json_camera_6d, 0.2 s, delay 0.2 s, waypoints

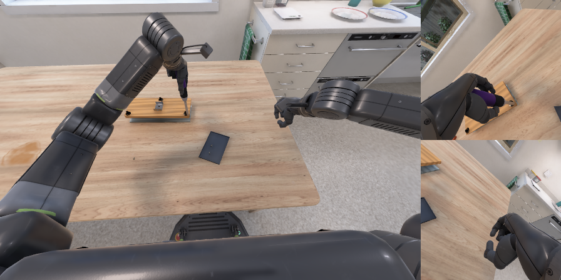R 258 -72 542, -1 54 84, -6 -84 54, 2, tips 18 34 107, 18 60 108, 7 43 74, -10 40 66, -21 39 60. L -108 -204 549, -7 60 80, 1 80 -60, 29, tips 15 -25 124, 24 -69 125, 5 -68 124, -10 -43 56, -22 -42 51. Base. Head -3 53. Camera 561, 0 -54 -84
{"right": {"position": [0.258, -0.072, 0.542], "rotation": [-0.998, 0.049, -0.040, -0.063, -0.841, 0.537], "gripper": 0.002, "thumb": [0.018, 0.034, 0.107], "index": [0.018, 0.060, 0.108], "middle": [0.007, 0.043, 0.074], "ring": [-0.010, 0.040, 0.066], "little": [-0.021, 0.039, 0.060]}, "left": {"position": [-0.108, -0.204, 0.549], "rotation": [0.997, 0.039, 0.063, 0.006, 0.801, -0.599], "gripper": 0.029, "thumb": [0.015, -0.025, 0.124], "index": [0.024, -0.069, 0.125], "middle": [0.005, -0.068, 0.124], "ring": [-0.010, -0.043, 0.056], "little": [-0.022, -0.042, 0.051]}, "base": [0.000, 0.000, 0.000], "head": [-0.059, 0.922]}

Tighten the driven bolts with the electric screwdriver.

{"right": {"position": [0.259, -0.072, 0.542], "rotation": [-0.998, 0.048, -0.041, -0.062, -0.841, 0.537], "gripper": 0.003, "thumb": [0.018, 0.035, 0.107], "index": [0.018, 0.061, 0.108], "middle": [0.007, 0.043, 0.073], "ring": [-0.010, 0.040, 0.066], "little": [-0.021, 0.039, 0.060]}, "left": {"position": [-0.107, -0.204, 0.549], "rotation": [0.998, 0.032, 0.058, 0.009, 0.801, -0.598], "gripper": 0.031, "thumb": [0.015, -0.024, 0.124], "index": [0.024, -0.070, 0.125], "middle": [0.005, -0.069, 0.124], "ring": [-0.010, -0.043, 0.055], "little": [-0.021, -0.042, 0.051]}, "base": [0.000, 0.000, 0.000], "head": [-0.059, 0.922]}
